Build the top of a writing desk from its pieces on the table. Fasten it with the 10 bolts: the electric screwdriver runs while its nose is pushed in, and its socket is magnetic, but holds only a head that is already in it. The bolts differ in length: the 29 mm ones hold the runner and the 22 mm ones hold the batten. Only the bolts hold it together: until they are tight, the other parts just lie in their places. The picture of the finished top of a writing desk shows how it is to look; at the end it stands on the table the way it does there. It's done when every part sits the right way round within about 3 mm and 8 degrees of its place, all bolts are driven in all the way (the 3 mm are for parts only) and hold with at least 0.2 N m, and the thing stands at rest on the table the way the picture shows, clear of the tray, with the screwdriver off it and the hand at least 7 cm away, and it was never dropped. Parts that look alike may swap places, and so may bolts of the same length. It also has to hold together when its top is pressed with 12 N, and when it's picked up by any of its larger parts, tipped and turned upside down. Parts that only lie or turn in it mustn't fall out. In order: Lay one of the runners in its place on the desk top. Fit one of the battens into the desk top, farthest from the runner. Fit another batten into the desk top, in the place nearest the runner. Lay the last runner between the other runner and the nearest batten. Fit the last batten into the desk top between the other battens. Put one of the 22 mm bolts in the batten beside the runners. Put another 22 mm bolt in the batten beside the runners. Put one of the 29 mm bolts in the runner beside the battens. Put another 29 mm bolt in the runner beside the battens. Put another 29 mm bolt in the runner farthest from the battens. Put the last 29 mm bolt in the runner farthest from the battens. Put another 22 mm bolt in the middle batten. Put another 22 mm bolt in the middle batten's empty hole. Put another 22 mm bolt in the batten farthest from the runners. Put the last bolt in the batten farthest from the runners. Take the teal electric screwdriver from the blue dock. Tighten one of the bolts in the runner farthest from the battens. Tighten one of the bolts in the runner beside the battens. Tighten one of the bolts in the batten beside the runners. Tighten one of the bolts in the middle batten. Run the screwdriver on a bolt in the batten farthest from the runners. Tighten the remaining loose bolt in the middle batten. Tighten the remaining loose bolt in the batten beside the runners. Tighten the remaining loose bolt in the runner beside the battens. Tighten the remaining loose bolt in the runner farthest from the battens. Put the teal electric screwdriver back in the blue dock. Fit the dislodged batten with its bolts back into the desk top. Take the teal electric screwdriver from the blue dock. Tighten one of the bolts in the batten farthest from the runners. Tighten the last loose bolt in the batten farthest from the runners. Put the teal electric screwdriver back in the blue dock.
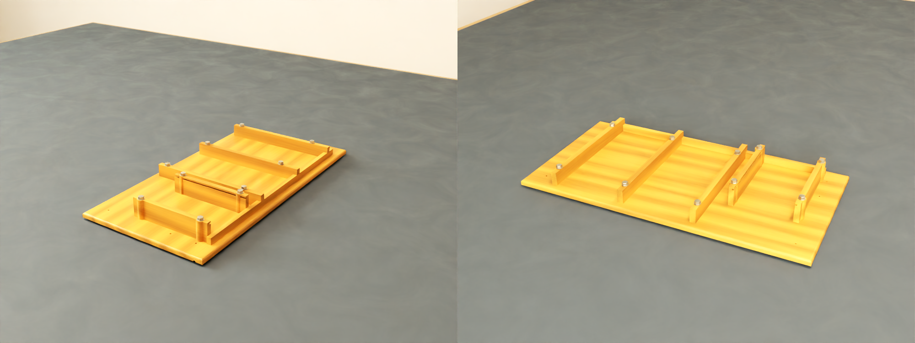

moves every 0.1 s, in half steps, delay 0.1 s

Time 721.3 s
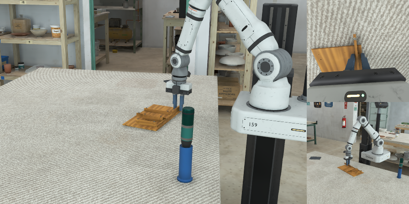C517 R527646676499600500591501459019e558501648

R500490500
R498486501
R497488502
R496494500
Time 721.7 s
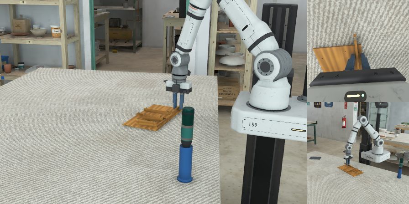C517 R527644676499600500591501459019e559500648

R496500500
hold
hold
R500500500500500500493
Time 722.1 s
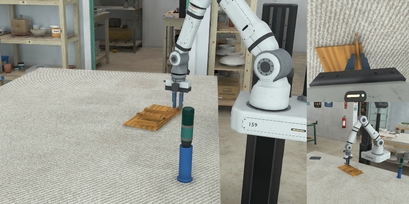C517 R526644676499600500591501459019e559500647

hold
hold
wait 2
R500502500
hold
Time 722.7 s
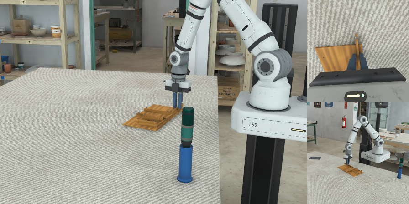C517 R526644676499600500591501459012e559500647

hold
R500500500500500500495
hold
hold
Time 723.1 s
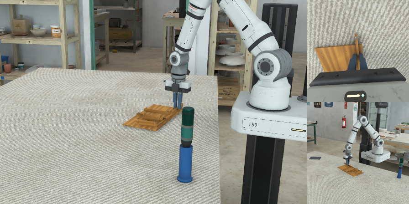C517 R526644676499600500591501459006e559500648

hold
R500500500500500500497
hold
hold
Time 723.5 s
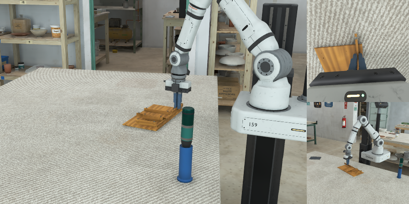C517 R526644676499600500591501459005e559500648

R500500500500500500507
hold
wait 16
R502496499
R502492499
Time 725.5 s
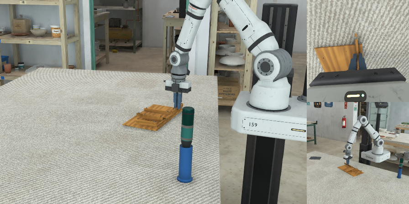C517 R526644676499600500591501459005e559500648

R500484500500498500500
R497478499500496500500
R494472501500488500500
R492472502500476500500
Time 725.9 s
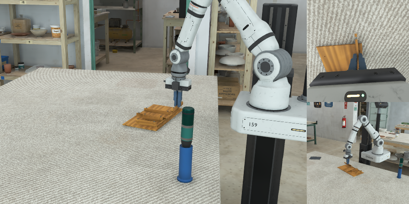C517 R526640676499600500592501461005e561497645

R490478506500464500500
R483486507500452500500
R480492509500442500500
R479496507500438500500
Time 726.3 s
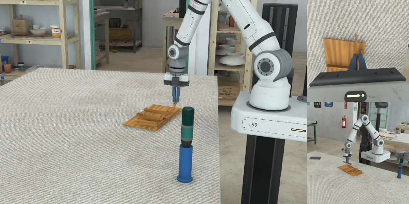C517 R523636677499600499600501490005e561497644

R479498507500436500500
R479500507500436500500
R480502509500436500500
R480506509500436500500
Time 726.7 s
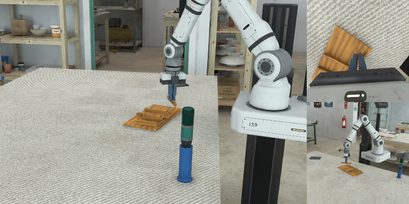C517 R518636678499600499593501536005e559498645

R478508510500436500500
R478508510500436500500
R480508509500440500500
R483506507500446500500
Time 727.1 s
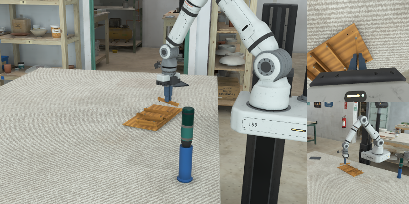C517 R515637679500600499570501571005e557501646

R489504504500458500500
R492502502500470500500
R495500503501482502500
R498500501
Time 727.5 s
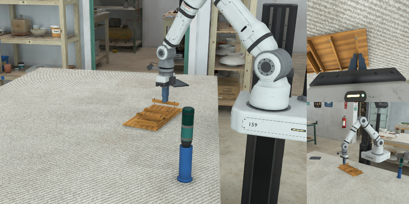C517 R512638680501600499544501590005e555502647

R500500500500498500500
hold
hold
hold
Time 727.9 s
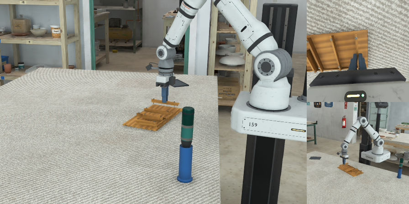C517 R512638680500600499541501591005e555503647

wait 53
R500504500
R500510500502500499500
R500514500
R499514498
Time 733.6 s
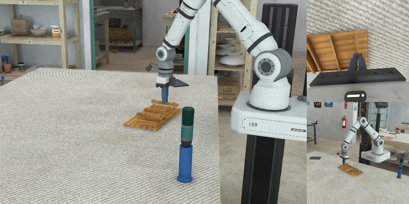C517 R512640680501600499541500591005e554504647

R499512498
R498508501
R500506500
R500504500
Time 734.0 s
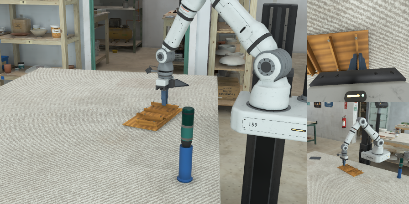C517 R512642680501600500541500591005e553505648

R500504500
R500504500
R502504499
R502504499
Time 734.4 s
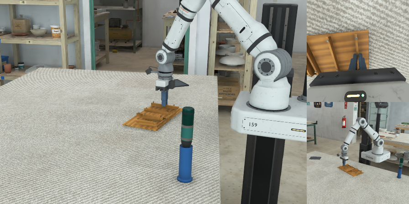C517 R512643680501600500541500591005e553505648

hold
R500502500
R500502500
hold
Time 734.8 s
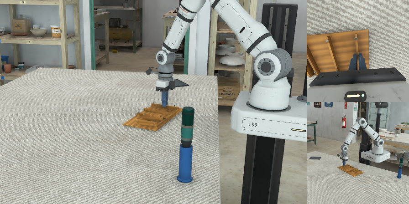C517 R512644680501600500541500591005e552506649

hold
hold
hold
hold
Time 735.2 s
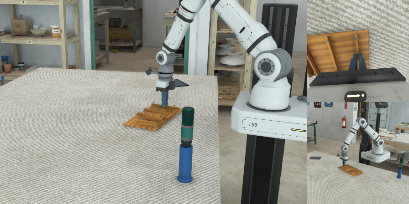C517 R512644680501600500541500591005e552506649

hold
hold
hold
hold
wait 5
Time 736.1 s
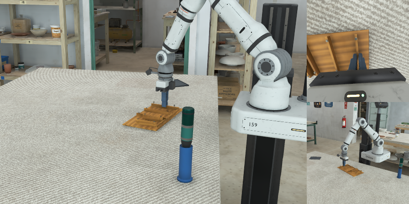C517 R512644680501600500541500591005e552506649

hold
hold
hold
hold
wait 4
